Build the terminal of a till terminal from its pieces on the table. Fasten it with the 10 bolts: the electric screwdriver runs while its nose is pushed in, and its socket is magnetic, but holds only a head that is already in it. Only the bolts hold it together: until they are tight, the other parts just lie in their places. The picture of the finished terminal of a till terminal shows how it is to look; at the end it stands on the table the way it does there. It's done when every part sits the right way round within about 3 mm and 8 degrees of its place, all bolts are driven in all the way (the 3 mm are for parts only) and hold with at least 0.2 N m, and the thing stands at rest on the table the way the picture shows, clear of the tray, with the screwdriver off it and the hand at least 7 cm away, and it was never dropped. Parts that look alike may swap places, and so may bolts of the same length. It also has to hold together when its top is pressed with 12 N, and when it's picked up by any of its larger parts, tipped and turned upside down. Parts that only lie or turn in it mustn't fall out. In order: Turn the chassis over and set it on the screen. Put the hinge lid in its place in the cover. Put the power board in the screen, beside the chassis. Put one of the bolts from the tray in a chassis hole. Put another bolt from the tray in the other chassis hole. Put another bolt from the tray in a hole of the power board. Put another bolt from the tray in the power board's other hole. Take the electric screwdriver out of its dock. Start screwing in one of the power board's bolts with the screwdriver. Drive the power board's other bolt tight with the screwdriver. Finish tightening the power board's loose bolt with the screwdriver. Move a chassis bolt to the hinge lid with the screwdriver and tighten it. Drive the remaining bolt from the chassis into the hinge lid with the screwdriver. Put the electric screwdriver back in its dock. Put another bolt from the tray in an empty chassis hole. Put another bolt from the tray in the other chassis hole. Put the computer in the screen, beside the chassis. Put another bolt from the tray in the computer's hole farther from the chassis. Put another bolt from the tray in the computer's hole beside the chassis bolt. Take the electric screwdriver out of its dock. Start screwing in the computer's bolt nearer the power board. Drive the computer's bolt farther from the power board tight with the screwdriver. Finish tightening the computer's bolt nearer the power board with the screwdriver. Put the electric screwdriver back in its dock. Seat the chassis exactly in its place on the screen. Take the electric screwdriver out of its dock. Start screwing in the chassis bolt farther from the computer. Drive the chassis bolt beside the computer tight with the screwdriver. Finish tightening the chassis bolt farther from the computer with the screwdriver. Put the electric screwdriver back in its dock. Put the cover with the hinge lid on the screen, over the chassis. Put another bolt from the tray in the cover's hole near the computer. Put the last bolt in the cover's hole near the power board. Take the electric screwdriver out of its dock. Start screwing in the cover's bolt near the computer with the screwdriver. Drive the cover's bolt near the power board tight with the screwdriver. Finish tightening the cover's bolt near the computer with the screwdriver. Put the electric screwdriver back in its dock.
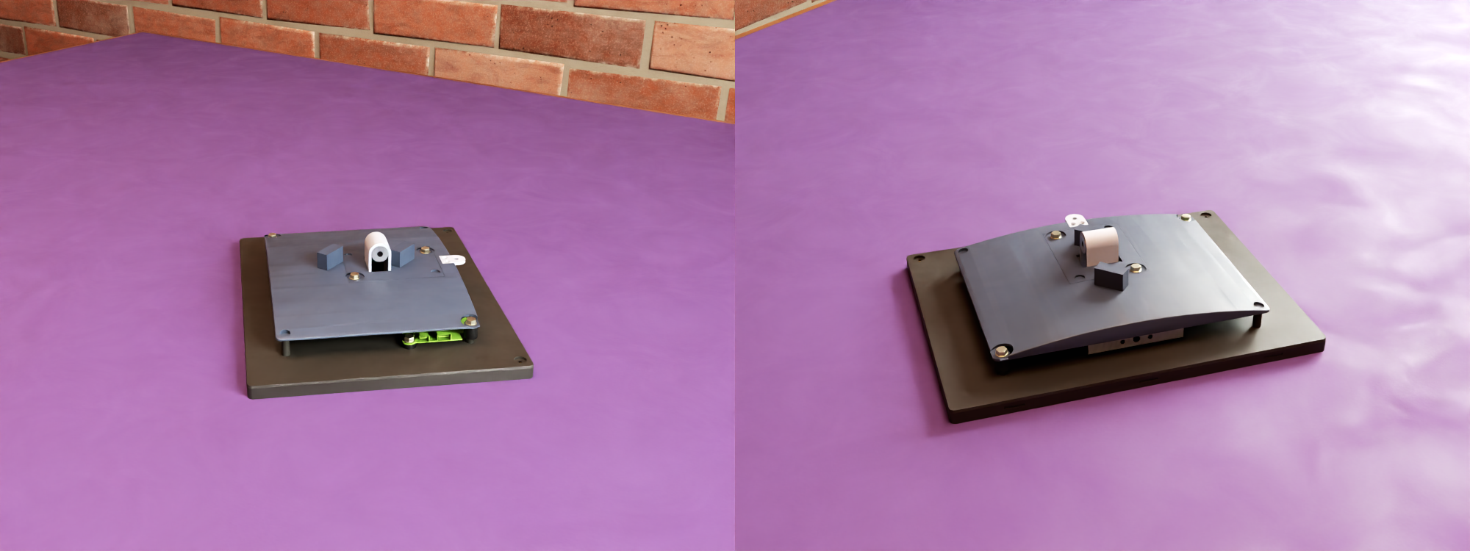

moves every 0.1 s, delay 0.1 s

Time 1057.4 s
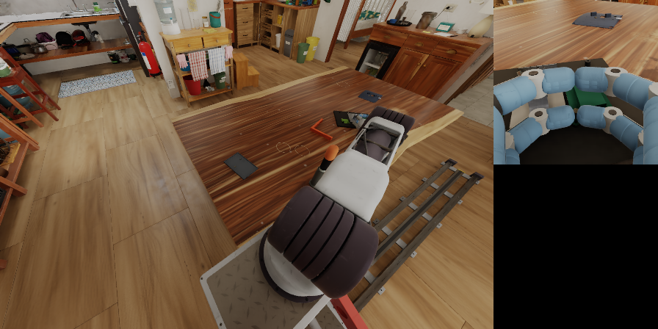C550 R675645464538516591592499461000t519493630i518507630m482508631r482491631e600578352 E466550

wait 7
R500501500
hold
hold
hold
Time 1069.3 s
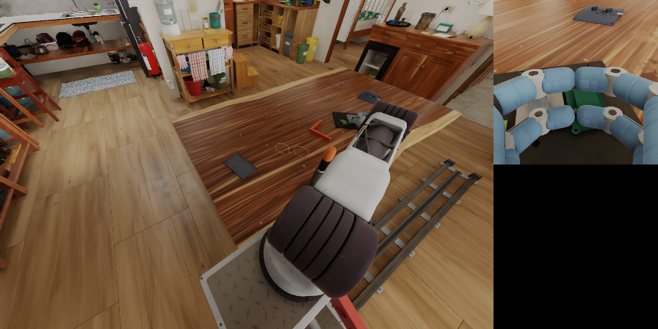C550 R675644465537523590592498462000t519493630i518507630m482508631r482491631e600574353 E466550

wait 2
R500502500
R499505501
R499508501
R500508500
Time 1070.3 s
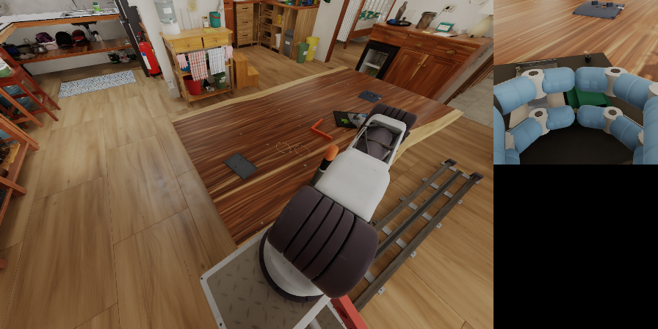C550 R675645464537523590592499462000t519493630i518507630m482508631r482491631e600574352 E466550

hold
hold
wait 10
R500501500
hold
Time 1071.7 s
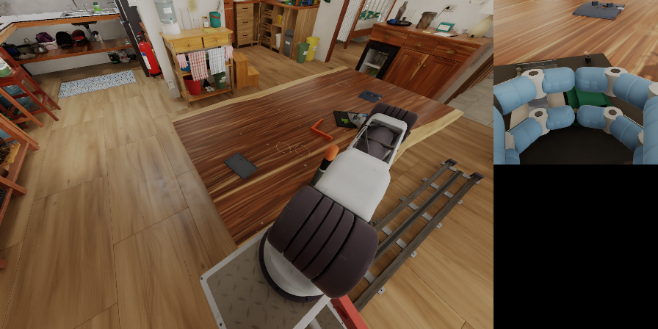C550 R675645464537523590592499462000t519493630i518507630m482508631r482491631e600575352 E466550

R500502500
hold
hold
hold
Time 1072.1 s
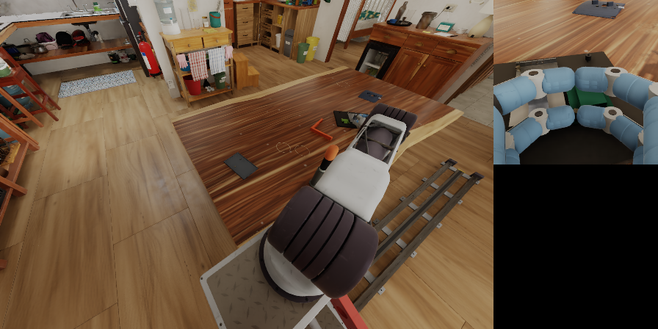C550 R675646464537523590592499462000t519493630i518507630m482508631r482491631e600575352 E466550

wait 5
R500501500
R500502500
hold
hold
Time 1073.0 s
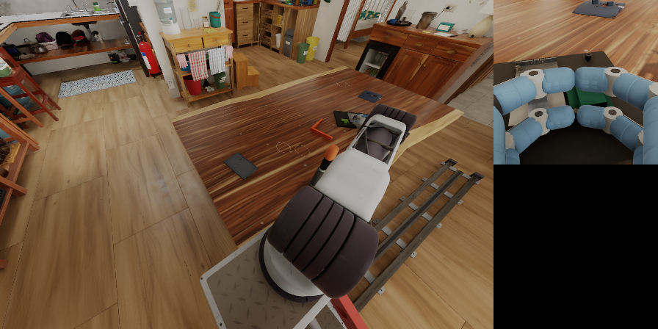C550 R675646464537523590592499462000t519493630i518507630m482508631r482491631e600576352 E466550

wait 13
R500499500
R500499500500501501500
hold
hold
hold
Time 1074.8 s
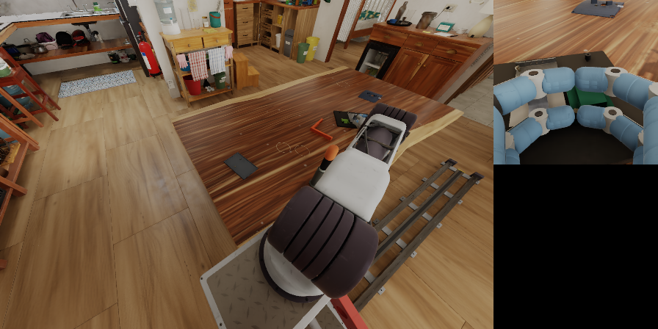C550 R675646464538523590592499461000t519493630i518507630m482508631r482491631e600575353 E466550

hold
hold
hold
hold
R500501500
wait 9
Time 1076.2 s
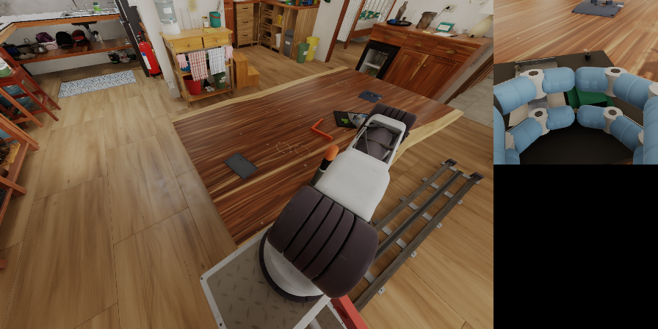C550 R675646464538523590592499461000t519493630i518507630m482508631r482491631e600576353 E466550

hold
hold
hold
hold
hold
hold
hold
hold
R500501500
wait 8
R500501500
R500502500
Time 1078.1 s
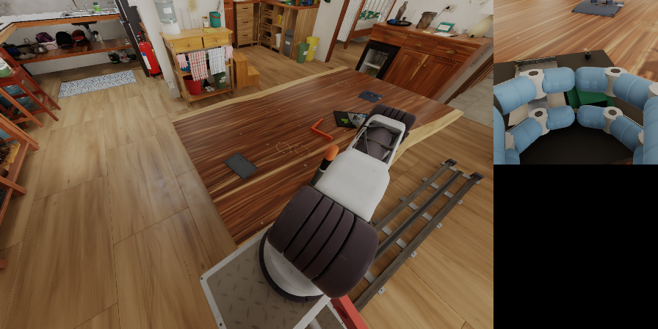C550 R675646464538523590592499461000t519493630i518507630m482508631r482491631e600576353 E466550

hold
hold
hold
hold
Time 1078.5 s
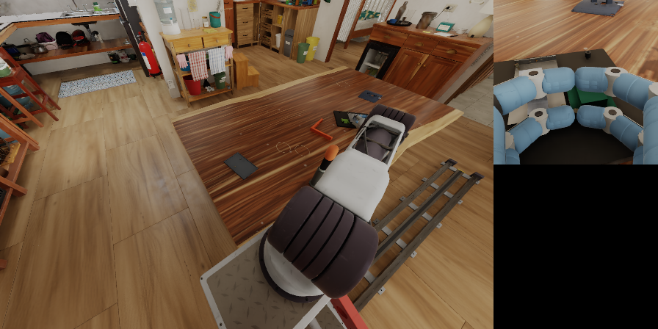C550 R675647464538523590592499461000t519493630i518507630m482508631r482491631e600576353 E466550

hold
hold
hold
hold
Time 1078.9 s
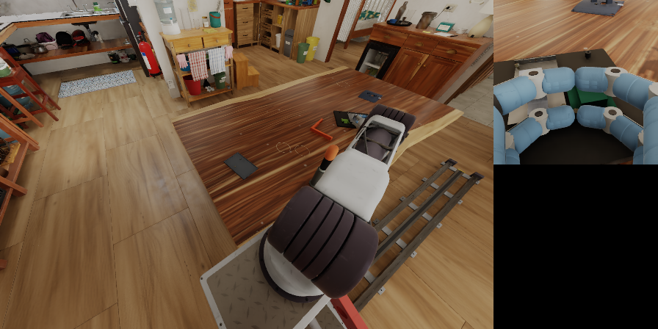C550 R675647464538523590592499461000t519493630i518507630m482508631r482491631e600576353 E466550

hold
hold
hold
hold
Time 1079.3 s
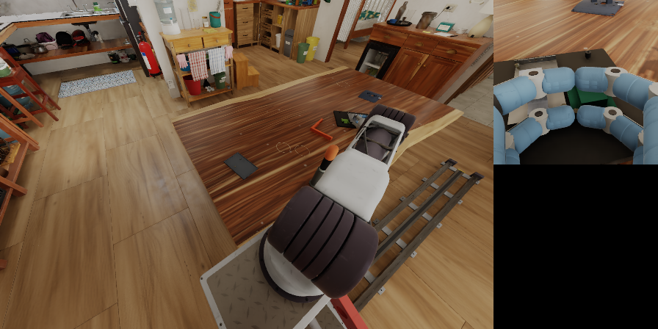C550 R675647464538523590592499461000t519493630i518507630m482508631r482491631e600576353 E466550

hold
hold
hold
hold
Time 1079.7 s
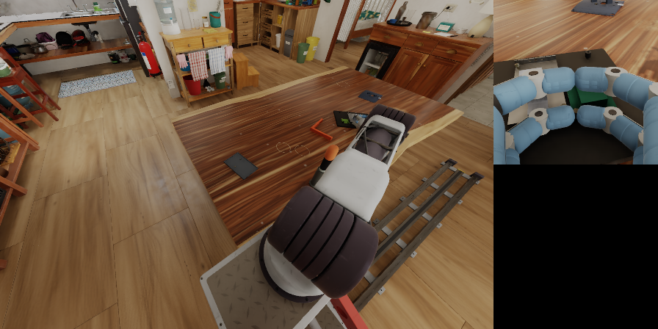C550 R675647464538523590592499461000t519493630i518507630m482508631r482491631e600576353 E466550

hold
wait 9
R500501500
hold
hold
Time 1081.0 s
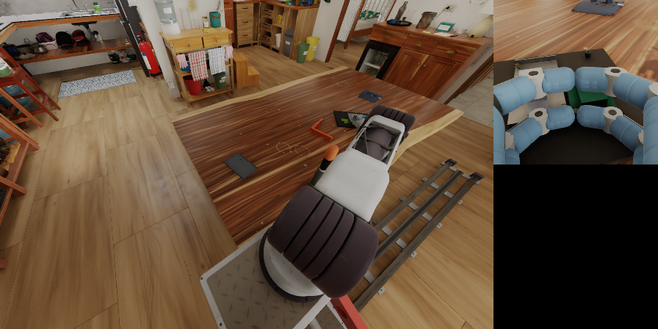C550 R675647464538523590592499461000t519493630i518507630m482508631r482491631e600577353 E466550

hold
hold
hold
hold
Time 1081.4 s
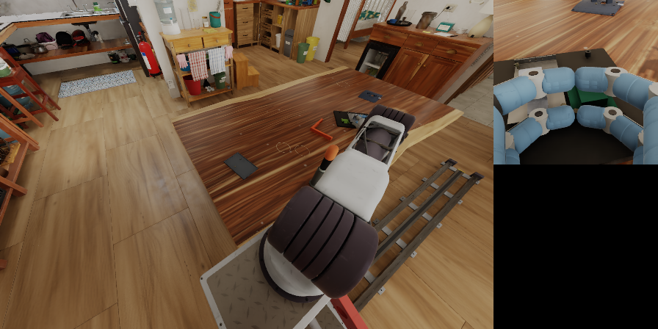C550 R675647464538523590592499461000t519493630i518507630m482508631r482491631e600577353 E466550

hold
hold
hold
hold
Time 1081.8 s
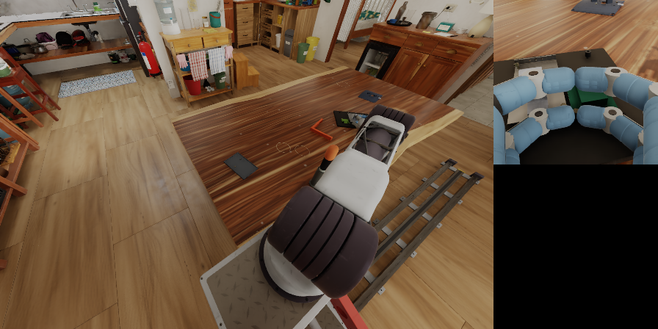C550 R675647464538523590592499461000t519493630i518507630m482508631r482491631e600577353 E466550

hold
hold
hold
hold
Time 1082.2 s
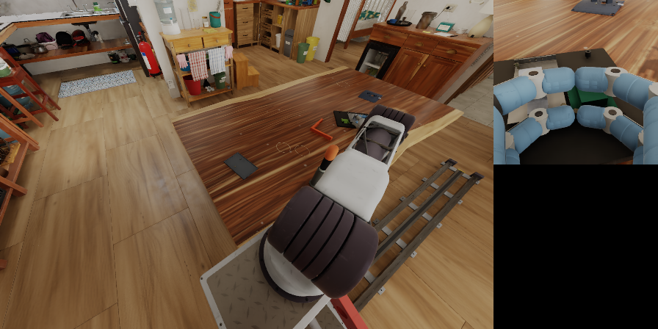C550 R675647464538523590592499461000t519493630i518507630m482508631r482491631e600577353 E466550

hold
hold
hold
R500501500
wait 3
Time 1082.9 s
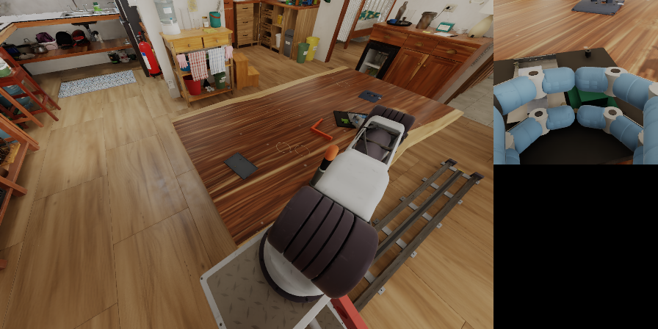C550 R675647464538523590592499461000t519493630i518507630m482508631r482491631e600577353 E466550

hold
hold
hold
hold
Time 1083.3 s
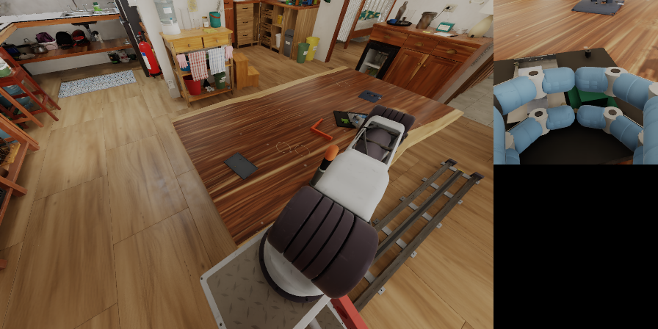C550 R675647464538523590592499461000t519493630i518507630m482508631r482491631e600577353 E466550

hold
hold
Rt500500499i500500499m500498498r500502498
Rt500499500i500502500m500500499r500501499
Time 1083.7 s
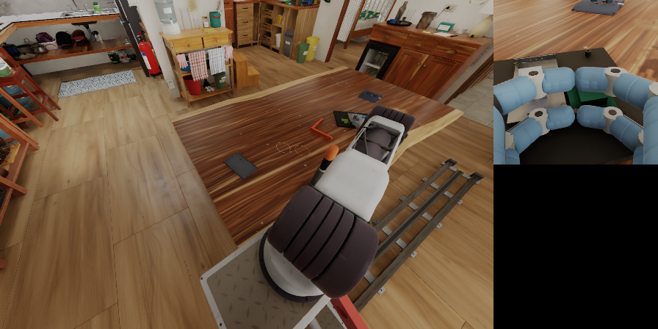C550 R675647464538523590592499461000t519493630i518507630m482508631r482491631e600577353 E466550

Rt500498501i500503501m500501500r500500499
Rt500497501i500503501m500502500r500499500
Rt500497501i500503501m500503500r500497500
Rr500498500
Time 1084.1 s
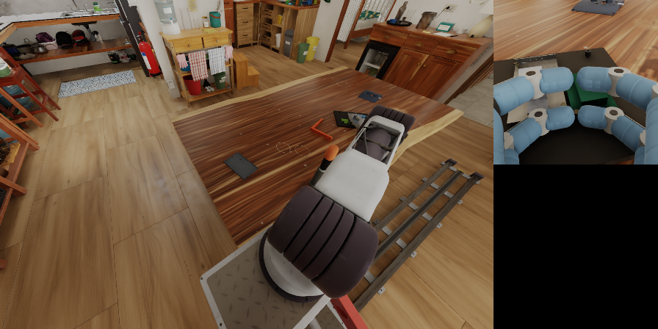C550 R675647464538523590592499461004t519490631i518510630m482510631r482490631e600577353 E466550

Rm500501500
hold
hold
hold
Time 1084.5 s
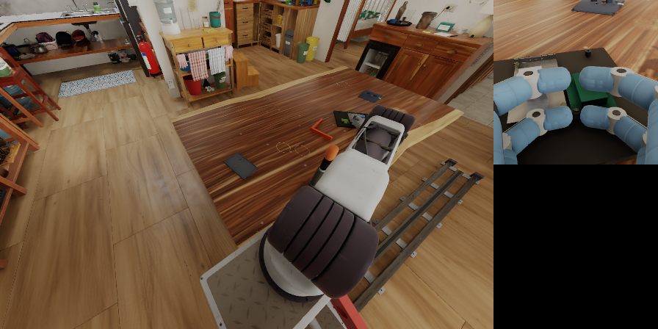C550 R675647464538523590592499461006t519489631i518511631m482511631r482489631e600577353 E466550

hold
hold
hold
hold
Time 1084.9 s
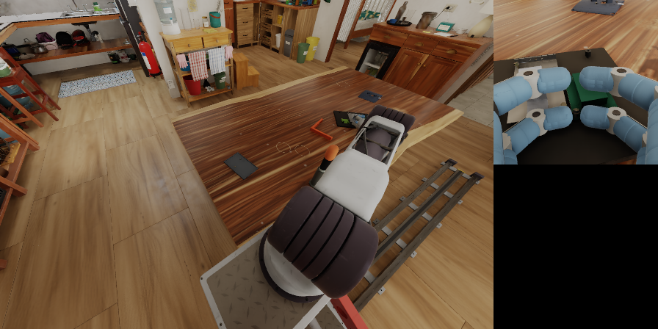C550 R675647464538523590592499461006t519489631i518511631m482511631r482489631e600577353 E466550

R500498500
R501495499
R501492499
R501490500
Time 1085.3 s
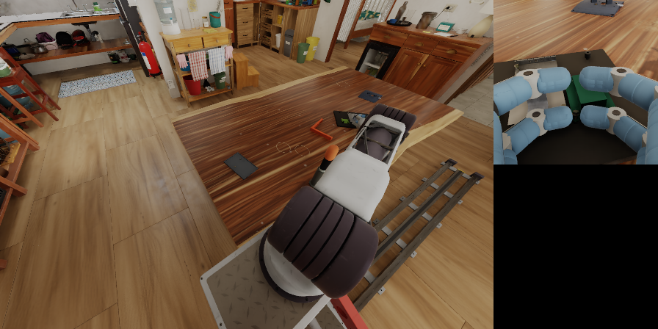C550 R675646464538523589592499461006t519489631i518511631m482511631r482489631e600575353 E466550

R500490501e501493497
R499492500
R500493500
hold
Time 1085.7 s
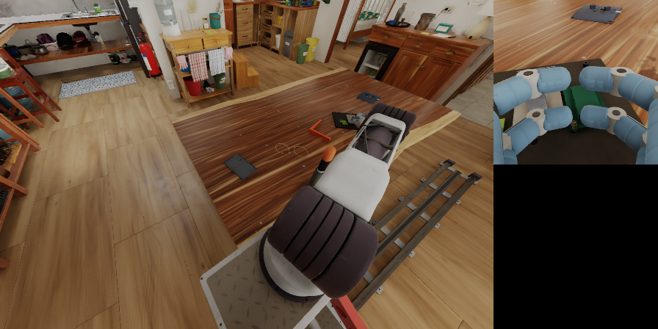C550 R675645465538523590592499461006t519489631i518511631m482511631r482489631e599575353 E466550

R500498500
hold
hold
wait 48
R500497500
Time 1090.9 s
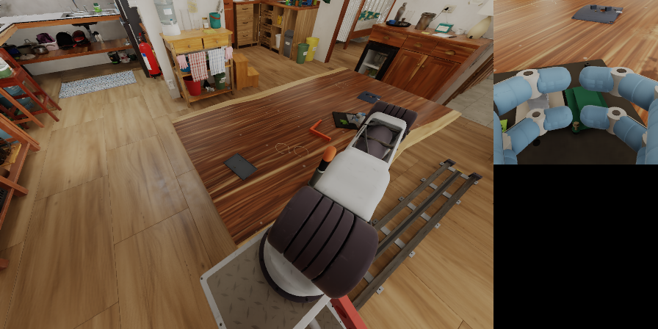C550 R675644465538523590592499461006t519489631i518511631m482511631r482489631e599574353 E466550

R501493500
R501488500
R501486500
R500485500
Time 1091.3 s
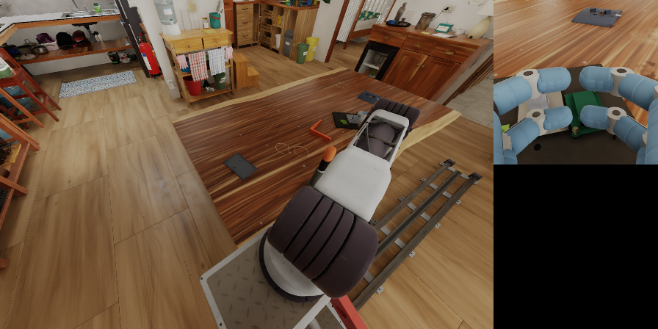C550 R675640465538523590592499461006t519489631i518511631m482511631r482489631e599570353 E466550

R499490501
R499494501
hold
hold
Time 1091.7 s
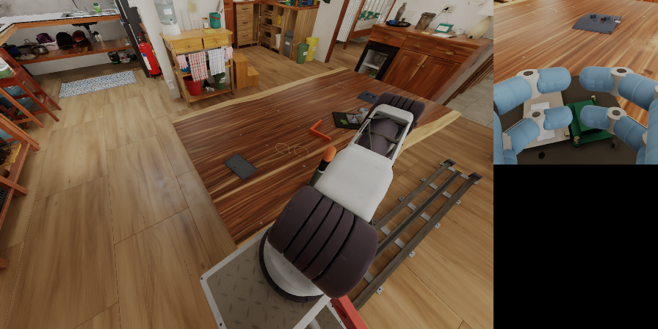C550 R675637466538523589592499461006t519489631i518511631m482511631r482489631e599567353 E466550

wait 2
Rt500499501i500501501m500501501r500499501
Rt500490509i500510509m500510509r500490509
Rt500470516i500531517m500531517r500469517
Rt500451516i500550516m500550516r500450516
Rt500450506i500547507m500547507r500453507
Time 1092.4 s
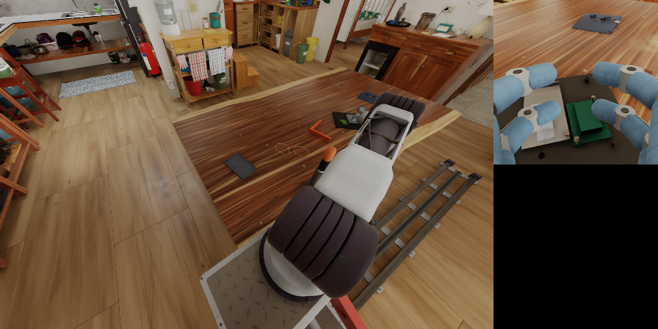C550 R675637466538523590592499461044t519469644i518530644m482530645r482470644e599567353 E466550

Rt500467499i500533499m500533499r500467499
Rt500484497i500518497m500517497r500483497
Rt500495499
hold
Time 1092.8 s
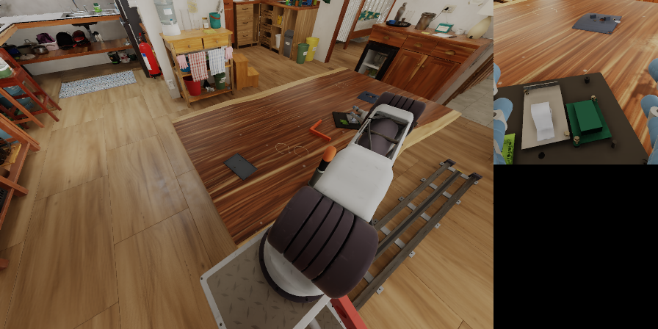C550 R675637466538523590592499461126t519426647i518574647m482573647r482427647e599567353 E466550

hold
Rr500499500
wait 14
Ri500499500r500501500
R500496500t500504500i500496500m500496500r500504500
R500489500500499501500t500507500i500492500m500493500r500507500
R500476499499497502500t500510500i500490500m500490500r500509500
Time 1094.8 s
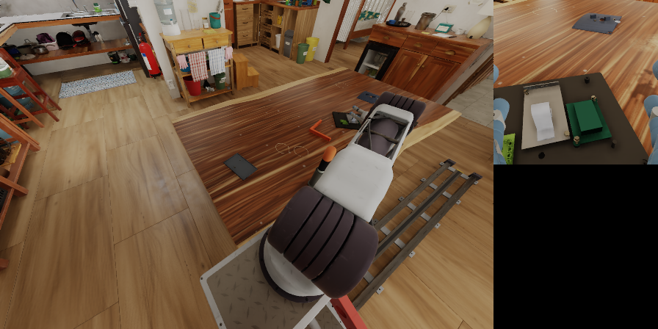C550 R675637465538523589592499461126t519427647i518573647m482573647r482427647e599567353 E466550

R501463498498495503500t500510500i500490500m500490500r500510500
R502451499498492505500t500509500i500490500m500490500r500511500
R503446500496489507500t500506500i500490500m500490500r500511500
R501443499494488508500t500505500i500489500m500489500r500511500
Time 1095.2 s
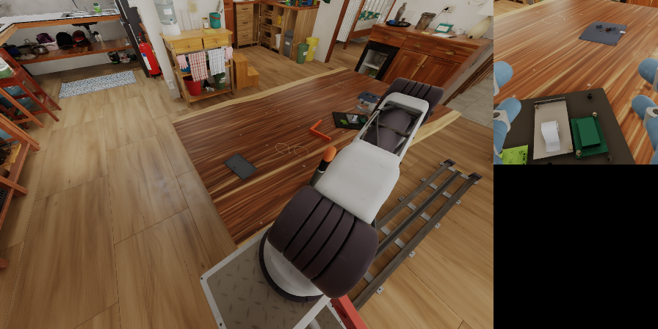C550 R675623465531526591594503467104t519440647i518560647m482560647r482440647e600556350 E466550

R497443496493488509500t500505500i500489500m500489500r500511500
R489448489491488510500t500507500i500489500m500489500r500511500
R481453479490488510500t500508500i500489500m500489500r500511500
R474463470489489509500t500508500i500489500m500489500r500511500
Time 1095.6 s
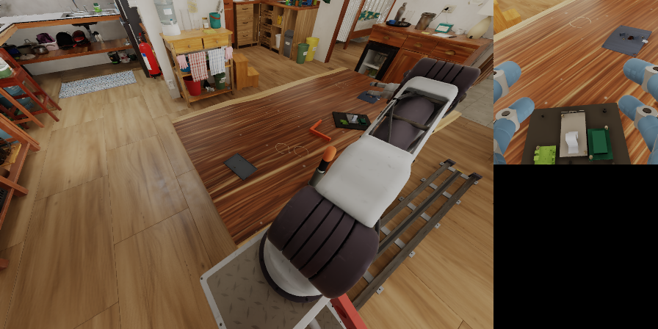C550 R673600463511538592598512483084t519447647i518547647m482547647r482453647e602543345 E466550

R467476465488490509500t500508500i500489500m500489500r500511500
R463488462487491509500t500508500i500495500m500495500r500505500
R461495460486491508500t500509500i500496500m500496500r500504500
R462499458485492508500t500509500
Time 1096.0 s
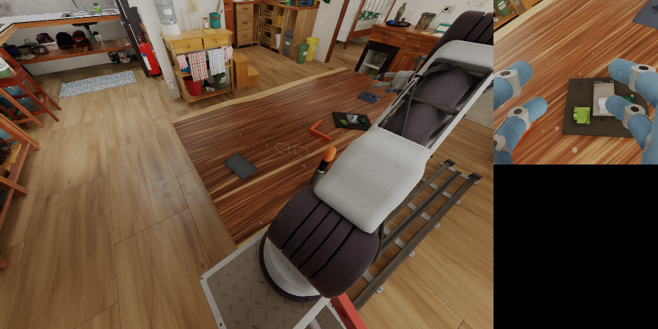C550 R660589449494552585597523493062t519457647i518535647m482535647r482465647e598523337 E466550

R463500457484493507500t500505500
R464499458484494506500t500501499i500498499m500498499r500502499
R462499461483494505500t500504499i500492499m500493499r500507499
R461499462483495504500t500502500i500499500m500499500r500500499
